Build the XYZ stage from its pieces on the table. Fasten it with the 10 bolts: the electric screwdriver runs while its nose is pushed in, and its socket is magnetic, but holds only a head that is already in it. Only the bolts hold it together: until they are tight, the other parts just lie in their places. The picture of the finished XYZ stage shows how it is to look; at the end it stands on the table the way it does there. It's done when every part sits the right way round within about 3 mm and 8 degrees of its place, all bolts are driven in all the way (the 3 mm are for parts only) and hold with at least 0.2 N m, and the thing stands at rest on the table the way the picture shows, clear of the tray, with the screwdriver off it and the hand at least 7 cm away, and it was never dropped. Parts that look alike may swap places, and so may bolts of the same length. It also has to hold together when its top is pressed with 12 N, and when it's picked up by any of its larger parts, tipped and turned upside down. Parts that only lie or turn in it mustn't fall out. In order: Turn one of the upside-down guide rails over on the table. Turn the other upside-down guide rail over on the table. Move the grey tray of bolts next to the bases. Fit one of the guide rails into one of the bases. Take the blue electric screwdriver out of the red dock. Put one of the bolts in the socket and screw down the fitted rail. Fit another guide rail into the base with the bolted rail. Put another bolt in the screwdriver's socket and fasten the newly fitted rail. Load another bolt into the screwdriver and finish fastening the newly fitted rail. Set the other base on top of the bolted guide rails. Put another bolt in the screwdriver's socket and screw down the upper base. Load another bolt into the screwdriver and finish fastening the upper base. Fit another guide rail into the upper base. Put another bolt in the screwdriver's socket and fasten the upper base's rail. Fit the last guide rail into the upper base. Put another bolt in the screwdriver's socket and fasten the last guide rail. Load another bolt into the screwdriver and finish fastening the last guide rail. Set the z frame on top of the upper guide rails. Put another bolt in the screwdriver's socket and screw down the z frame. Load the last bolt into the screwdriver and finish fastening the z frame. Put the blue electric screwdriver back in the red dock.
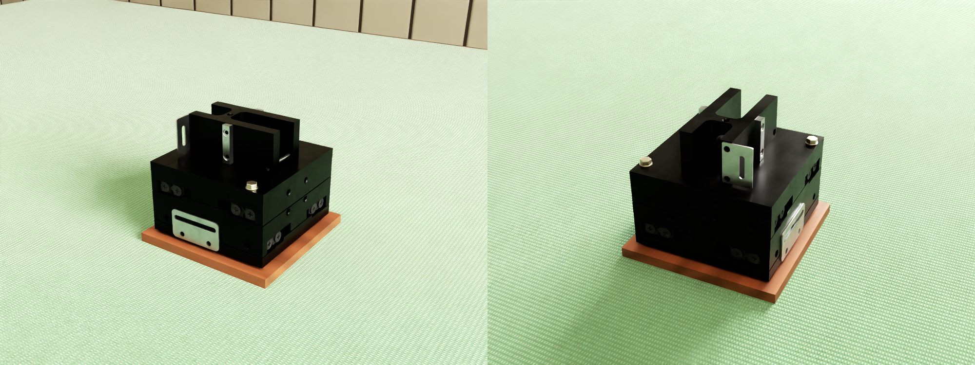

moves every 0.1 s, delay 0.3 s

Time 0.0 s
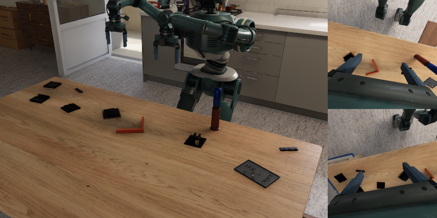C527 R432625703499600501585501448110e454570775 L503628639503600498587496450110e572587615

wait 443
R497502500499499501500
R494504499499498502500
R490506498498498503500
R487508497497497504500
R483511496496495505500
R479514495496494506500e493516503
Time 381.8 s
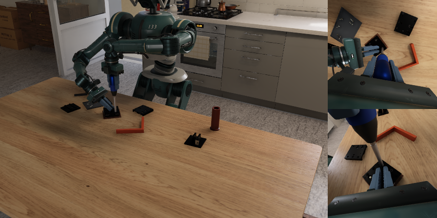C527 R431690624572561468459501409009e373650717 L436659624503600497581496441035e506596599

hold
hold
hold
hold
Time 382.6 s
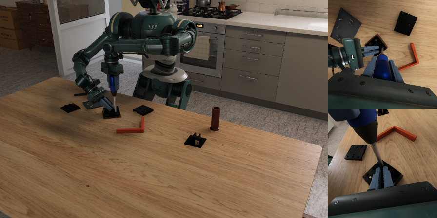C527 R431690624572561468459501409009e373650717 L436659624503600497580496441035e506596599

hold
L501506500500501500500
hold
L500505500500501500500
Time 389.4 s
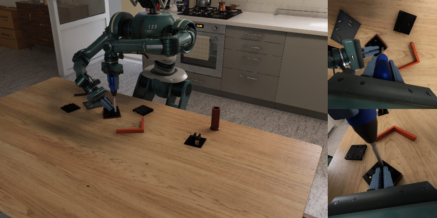C527 R431690624572561468459501409009e373650717 L436659624503600497579495439035e506596599

L505481497502488502500
R500500500 L510478493503483503500
R500495500 L517479488505474505500
R499488500500500501540 L523481485508465506500
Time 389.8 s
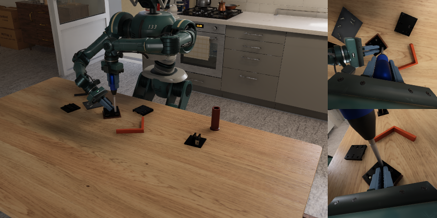C527 R430690624573561468459501409009e373651717 L437656624502600498584497446035e508595599

R495482502502501502540 L527483482510461506500
R488480505504502504540 L527483481511460505500
R474488509508503509540 L527484481513459505500e550500501
R462498513511504513540 L528484481515459504500
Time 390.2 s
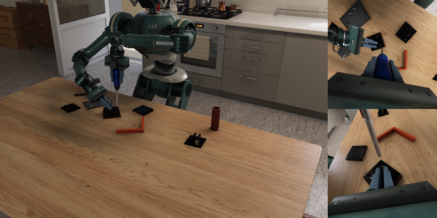C527 R430687624572562468459501409018e371648717 L444647619494600506599507486035e525594596

R453506516514506516540 L529483481516460503500
R449509518515507517540 L529484481517461501500
R447508519514508519540 L527484481518462500500
R447507520514508519540 L525485481518465500500
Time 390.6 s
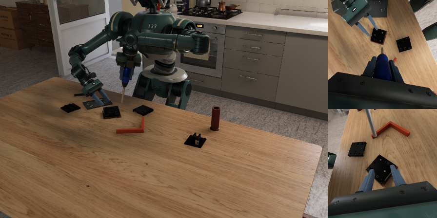C527 R420683628563573472455505411050e367641718 L454641612481597517591511539035e541594597

R448507520513509519533 L519489486515473500500
R447507519512509520500 L513492491510482500500
R449507518511509520500 L506496496505491499500
R452506517511508518500
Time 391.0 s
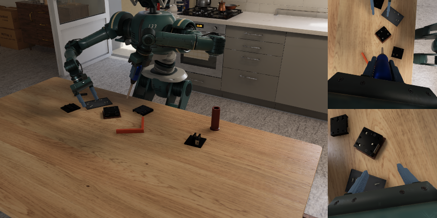C527 R398686636539591483443509418086e363633720 L466635605467591527557496582035e558596601

R462504513508507514500 L500499500
R474502509505504510500
R487501505503502505500
R496501502501501502500
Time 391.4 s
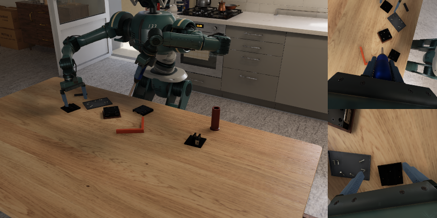C527 R376689644511599496431504428110e360628721 L469633602463588530542487590035e563597603

hold
hold
hold
hold
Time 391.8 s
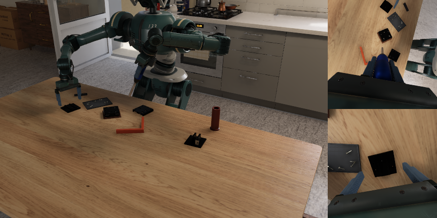C527 R369690646501600501428501431110e360627721 L469633602463588530542487590035e562597603

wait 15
R500500500500500500485
R499503500
R499506499
R499511499
R500515499500499501500
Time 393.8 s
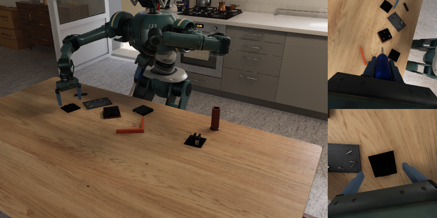C527 R369690646501600501428501431099e360627721 L469633602463588530542487590035e562597603

R500516500
R499514500
R499510500
R500506500
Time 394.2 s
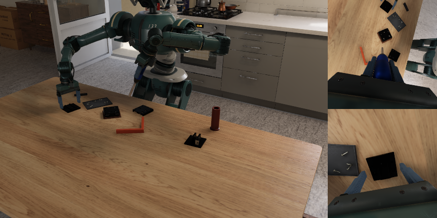C527 R369696646500600501428501430095e361629721 L469633602463588530542487590035e562597603

hold
R500500500
R500500500500500500460
R499500500500500500460
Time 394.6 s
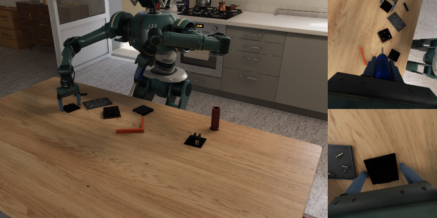C527 R368699646500600501428501430095e361630720 L469633602463588530542487590035e562597603

R499499500500500500460
R500499500500500500460
R500499500500500500490
R500499500500500500490
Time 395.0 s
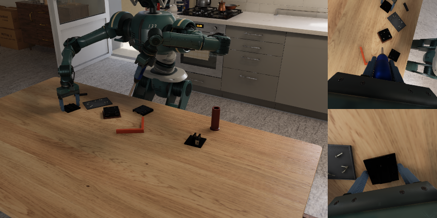C527 R368699646500600501428501430080e361630720 L469633602463588530542487590035e562597603

R500499500500500500490
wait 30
R500497500
R500491500
R503483499500499500500
R507477497500496500500
R518477494500491500500
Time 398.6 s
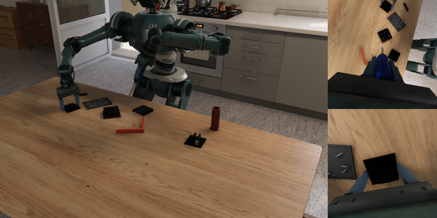C527 R368698646500600501428501430080e361630720 L469633602463588530542487590035e562597603

R530482490500484500500
R541489487501478500500
R546492484501476500500
R549494483500475500500
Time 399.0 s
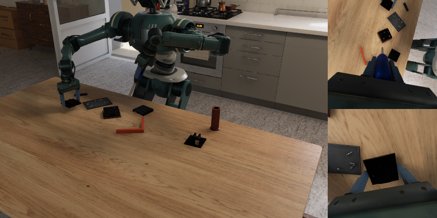C527 R374689644500600501435501424080e361627717 L469633602463588530542487590035e562597603

R548493483500474499500
R548494483500474499500
R549494482500474499500
R548495482500474500500
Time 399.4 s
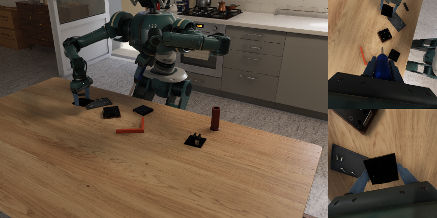C527 R393686637500600501466501406080e365628705 L469633602463588530542487590035e562597603

R547495483500475500500
R540500487500479500500
R529506492500485500500
R516510495499492499500
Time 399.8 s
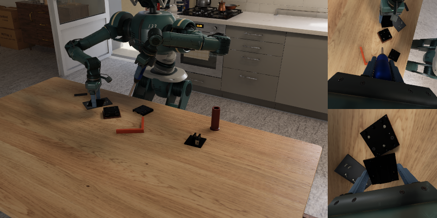C527 R412684630500600502499502400080e371628695 L469633602463588530542487590035e562597603

R506510498499497499500
R502507500
hold
hold
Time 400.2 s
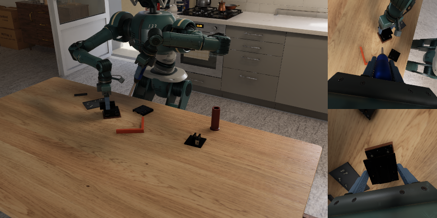C527 R425686626500600501523501403080e379629686 L469633602463588530542487590035e562597603

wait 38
R502501501
R504502502
R506502502
R506502501
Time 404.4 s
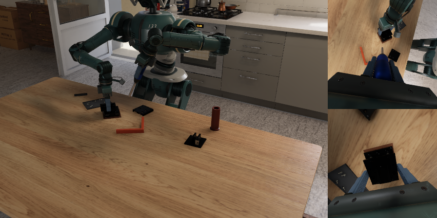C527 R426688626500600501523501403080e379630686 L469633602463588530542487590035e562597603

R505502501
R505502502
R503503501
R501504500
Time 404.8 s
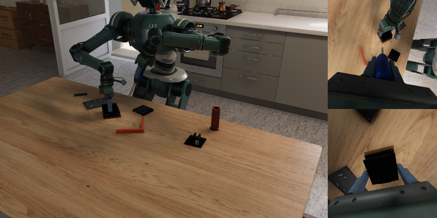C527 R428689627500600501523501403080e380631686 L469633602463588530542487590035e562597603

R500504500
R501503500
R501503500
R500502500
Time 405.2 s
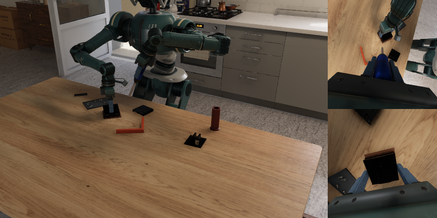C527 R429691627500600501523501403080e380632686 L469633602463588530542487590035e562597603

R500502500
R499502500
R499502500
hold
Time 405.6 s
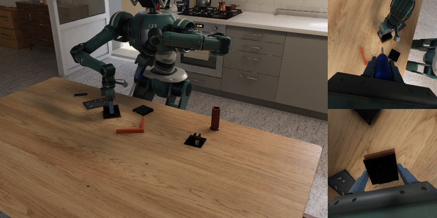C527 R429692627500600501523501403080e380632686 L469633602463588530542487590035e562597603

hold
hold
R499502500500500501514
hold
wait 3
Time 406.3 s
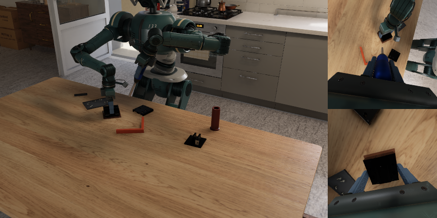C527 R429692627499600501523501403089e380632686 L469633602463588530542487590035e562597603

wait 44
R501495500
R501489500
R502479500
R501472501
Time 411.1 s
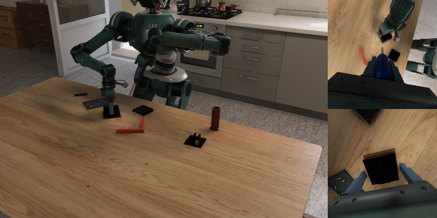C527 R429692627499600501523501403094e380632686 L469633602463588530542487590035e562597603

R495472504500497499500
R488479507499492498500
R477490512498485497500
R469500517497479496460
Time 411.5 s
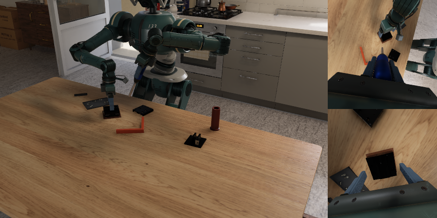C527 R429683627499600501524501403094e379627685 L469633602463588530542487590035e562597603

R462507519496476496460
R459510520496475496460
R458510521496474496460
R460510522495474497460
